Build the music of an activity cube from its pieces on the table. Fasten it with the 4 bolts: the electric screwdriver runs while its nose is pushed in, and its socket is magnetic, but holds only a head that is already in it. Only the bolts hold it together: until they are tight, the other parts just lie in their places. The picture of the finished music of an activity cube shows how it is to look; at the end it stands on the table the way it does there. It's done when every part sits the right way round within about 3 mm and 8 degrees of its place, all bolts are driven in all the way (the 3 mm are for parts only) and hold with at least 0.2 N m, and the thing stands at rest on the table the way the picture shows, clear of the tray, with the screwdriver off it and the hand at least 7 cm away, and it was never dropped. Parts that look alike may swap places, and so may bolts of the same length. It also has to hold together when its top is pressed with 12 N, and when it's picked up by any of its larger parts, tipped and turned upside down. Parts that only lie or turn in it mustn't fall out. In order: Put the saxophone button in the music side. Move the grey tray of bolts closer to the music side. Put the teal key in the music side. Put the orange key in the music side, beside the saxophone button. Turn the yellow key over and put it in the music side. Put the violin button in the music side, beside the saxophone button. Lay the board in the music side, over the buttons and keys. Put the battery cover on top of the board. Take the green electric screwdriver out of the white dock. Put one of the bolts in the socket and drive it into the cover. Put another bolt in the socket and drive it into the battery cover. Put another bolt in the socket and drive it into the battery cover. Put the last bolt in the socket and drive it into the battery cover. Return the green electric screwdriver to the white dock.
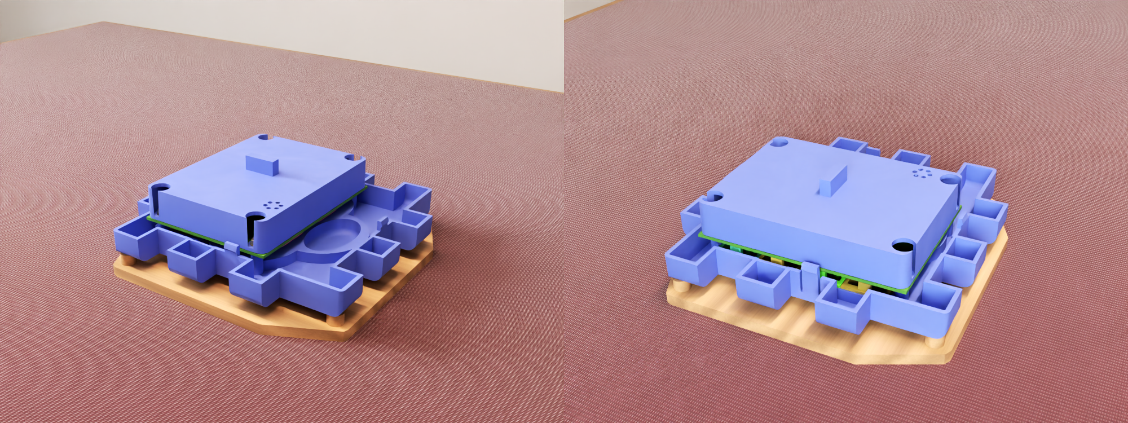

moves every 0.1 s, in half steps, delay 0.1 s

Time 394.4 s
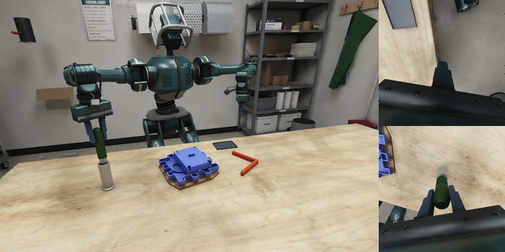C521 R424568398500600501434501425030e382520459 L575586514501600501512499599000e605525582

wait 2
R500498500
R500500500
R500502500
R500504500
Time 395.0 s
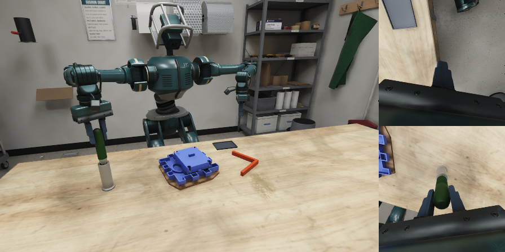C521 R424569398500600501434501425030e382520459 L575586514501600501512499599000e605525582

R500506500
R500508500e499496502
R500508500
R501508498
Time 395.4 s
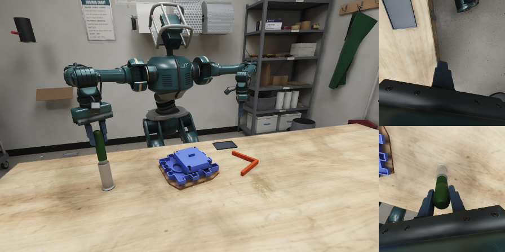C521 R423570398500600501433501425030e382520459 L575586514501600501512499599000e605525582

R501508498
R500498500500500500500
R501498498498500499500
hold
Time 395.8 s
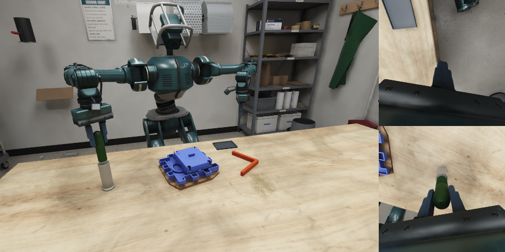C521 R423571398499600502434501425030e382520459 L575586514501600501512499599000e605525582

hold
hold
hold
R501498498498500499522
R502500497
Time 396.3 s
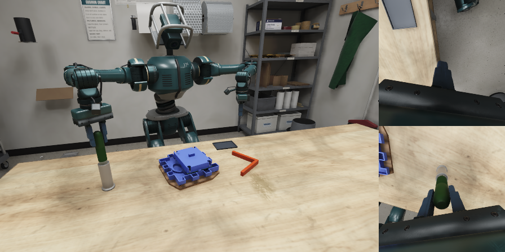C521 R423571398500600502434501425031e382520459 L575586514501600501512499599000e605525582

hold
hold
hold
hold
hold
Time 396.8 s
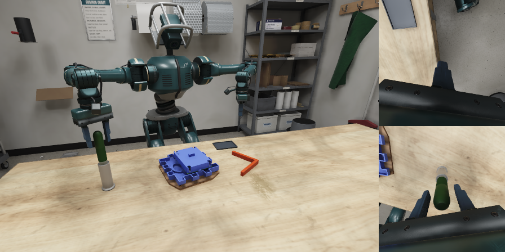C521 R424571398500600501434501425052e382520459 L575586514501600501512499599000e605525582

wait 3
R500498500
R499492502
R499482502
R500470500
R501456498
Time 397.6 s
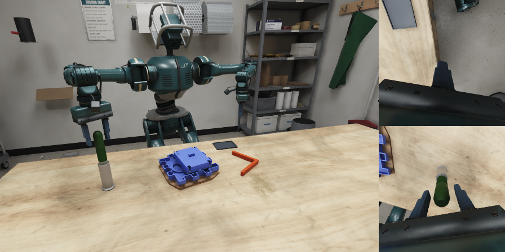C521 R423569398500600501434501425052e381519460 L575586514501600501512499599000e605525582

R501440498
R500430500
R499430502
R499434502
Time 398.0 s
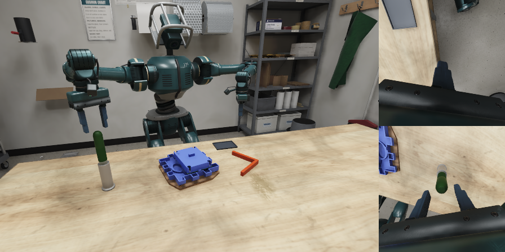C521 R423558398500600501434501425052e383516459 L575586514501600501512499599000e605525582

R500444500
R500458500
R500472500
R500484500
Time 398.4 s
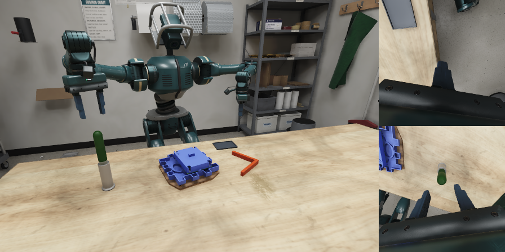C521 R423546398500600501434501425052e385512459 L575586514501600501512499599000e605525582

hold
hold
hold
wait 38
L500500500500500500540
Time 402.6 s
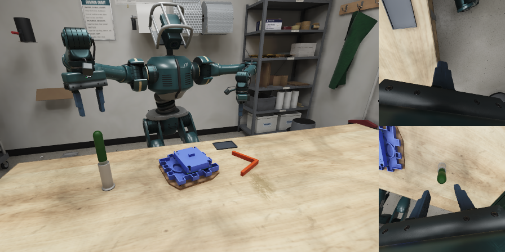C521 R423544398500600501434501425052e386511458 L575586514501600501512499599000e605525582

L500500500500500500540
L500500500500500500540
L500500500500500500540
hold
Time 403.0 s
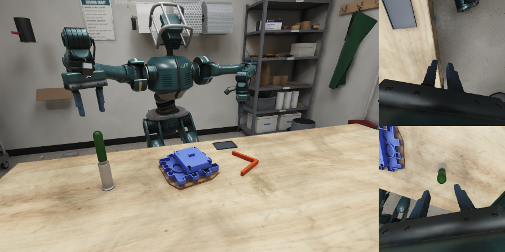C521 R423544398500600501434501425052e386511458 L575586514501600501512499599025e605525582

hold
hold
hold
hold
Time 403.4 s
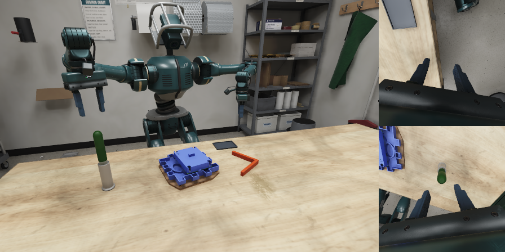C521 R423544398500600501434501425052e386511458 L575586514501600501512499599052e605525582

hold
hold
hold
hold
